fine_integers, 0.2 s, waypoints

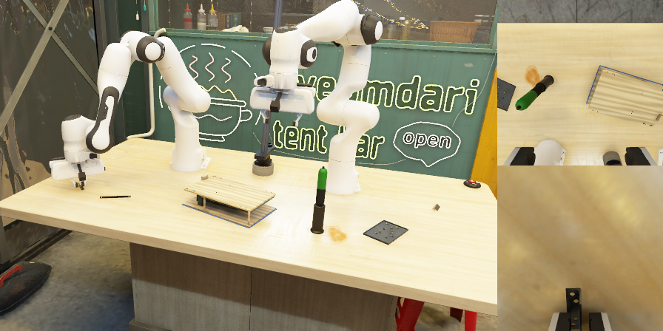R 461 -661 20, 0 0 -100, 73 -68 0, 16. L 520 184 389, 0 0 -100, 0 -100 0, 80. Camera 1814 463 717, -90 -27 -34, -29 96 3
46143,-66102,1988,28789,12537,-57,1582,51969,18367,38885,-31392,-14,45,8000

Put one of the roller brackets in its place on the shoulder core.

46131,-66121,1825,28796,12541,-58,1182,51974,18354,38886,-31391,-11,47,8000
